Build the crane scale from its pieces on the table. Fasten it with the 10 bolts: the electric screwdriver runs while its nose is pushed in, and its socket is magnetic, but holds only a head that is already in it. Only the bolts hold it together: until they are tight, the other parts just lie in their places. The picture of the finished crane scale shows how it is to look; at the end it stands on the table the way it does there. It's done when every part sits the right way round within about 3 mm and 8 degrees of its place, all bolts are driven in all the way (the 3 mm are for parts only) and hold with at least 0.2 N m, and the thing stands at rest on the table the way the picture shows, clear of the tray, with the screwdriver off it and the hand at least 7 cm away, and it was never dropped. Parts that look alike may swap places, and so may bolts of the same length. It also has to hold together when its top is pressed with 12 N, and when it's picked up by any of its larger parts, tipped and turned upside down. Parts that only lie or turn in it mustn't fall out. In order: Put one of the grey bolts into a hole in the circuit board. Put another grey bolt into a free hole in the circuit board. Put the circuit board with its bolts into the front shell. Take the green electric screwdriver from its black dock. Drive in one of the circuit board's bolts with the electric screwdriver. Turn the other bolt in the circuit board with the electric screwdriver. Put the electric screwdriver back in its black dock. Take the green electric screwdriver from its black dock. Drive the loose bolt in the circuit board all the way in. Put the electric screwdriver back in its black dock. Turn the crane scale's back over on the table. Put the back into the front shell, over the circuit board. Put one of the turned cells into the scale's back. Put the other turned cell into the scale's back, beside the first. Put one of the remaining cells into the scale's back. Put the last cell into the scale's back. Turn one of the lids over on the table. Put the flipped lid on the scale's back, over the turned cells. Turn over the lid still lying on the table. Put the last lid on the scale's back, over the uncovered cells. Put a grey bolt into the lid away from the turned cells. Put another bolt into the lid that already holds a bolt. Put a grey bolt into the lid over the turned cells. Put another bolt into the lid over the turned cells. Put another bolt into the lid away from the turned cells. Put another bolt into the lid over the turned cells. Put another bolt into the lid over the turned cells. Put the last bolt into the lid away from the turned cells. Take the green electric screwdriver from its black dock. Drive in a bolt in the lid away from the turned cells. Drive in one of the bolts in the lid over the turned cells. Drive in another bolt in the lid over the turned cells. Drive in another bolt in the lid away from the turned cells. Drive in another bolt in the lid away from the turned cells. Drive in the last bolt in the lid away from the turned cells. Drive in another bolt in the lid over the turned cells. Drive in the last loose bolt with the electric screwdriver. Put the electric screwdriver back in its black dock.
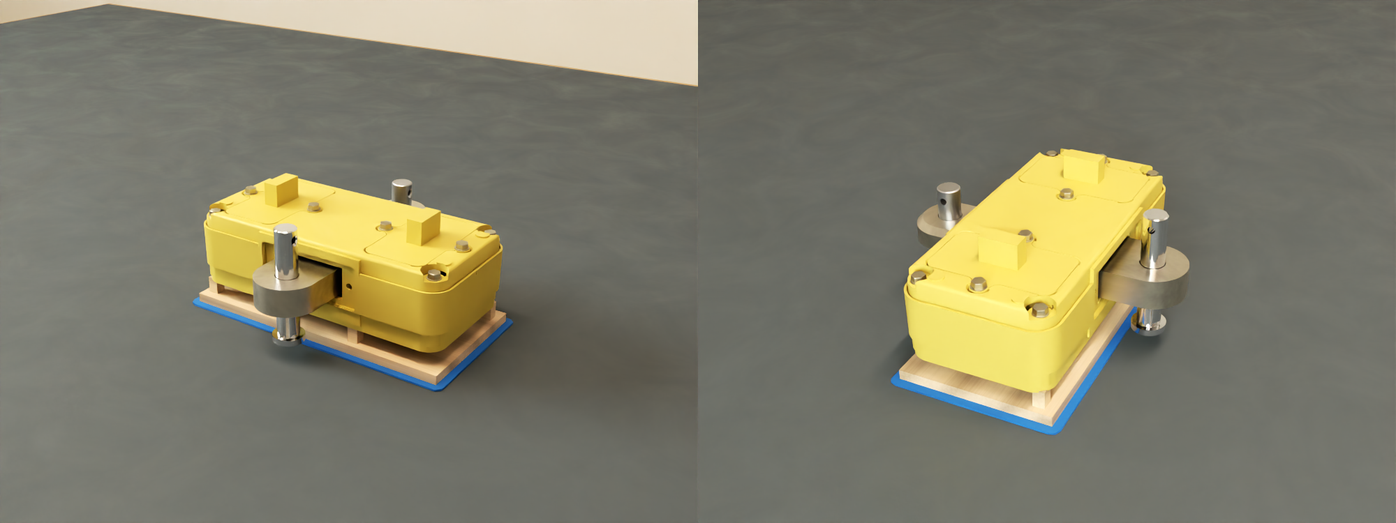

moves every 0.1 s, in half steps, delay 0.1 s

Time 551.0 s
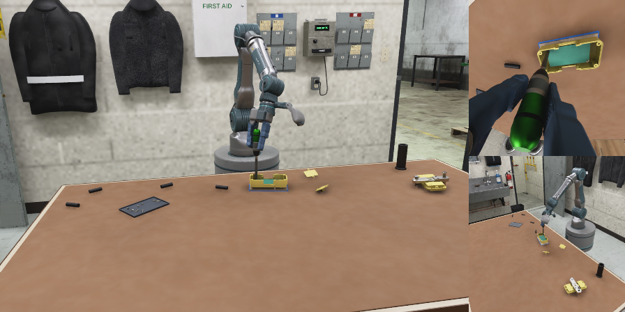C516 R521600609478591465585501447030e512491710

R496502506
R494504504
R494504502
R494504500
R494502498
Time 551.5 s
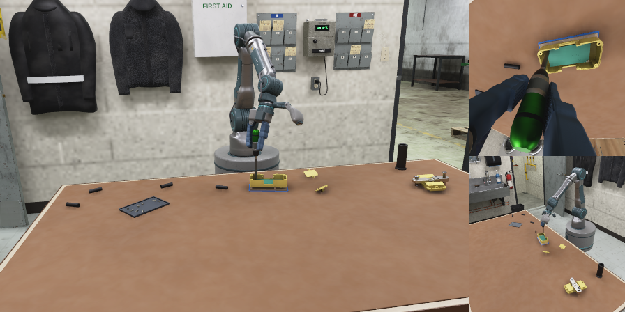C516 R520600609479591465585499448030e512491710

R496502498
R498504498
R500504498
R502502498
hold
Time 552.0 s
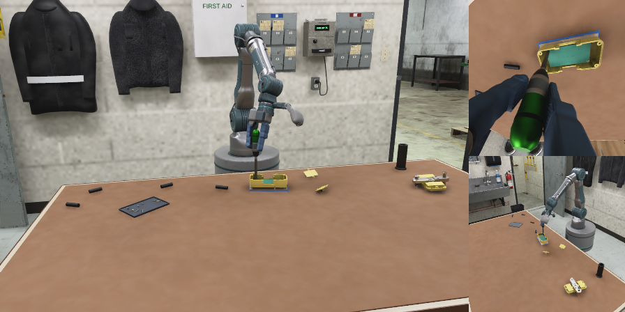C516 R520600608479592466585500447030e512491709

R502502502
R502502504
R502502504
R500502504
R496502504
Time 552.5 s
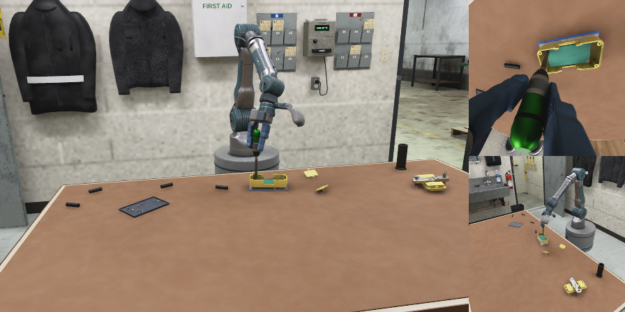C516 R521600609478591465585501447030e513491709

R496502502
hold
hold
hold
hold
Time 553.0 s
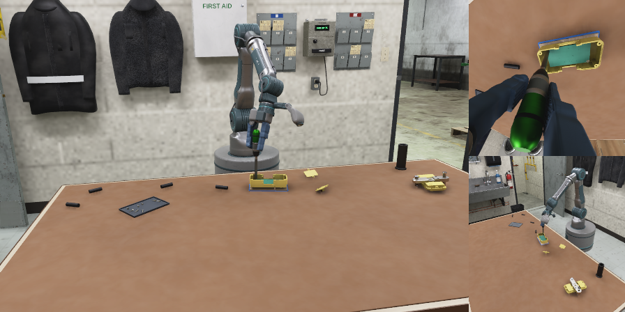C516 R520600609479591465585500448030e512491709

hold
R498504502
R498506502
R498508502
hold
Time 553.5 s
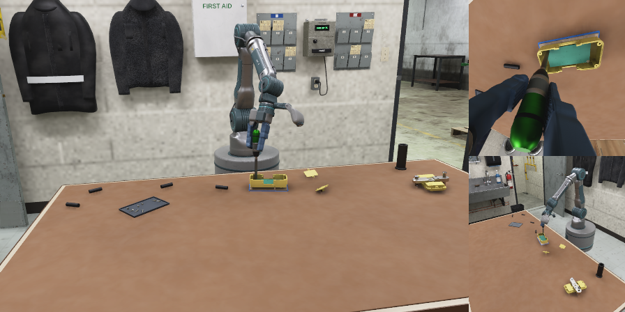C516 R520601609479591465585500448030e512491709

R498506502
R498506502
R498508502
hold
hold
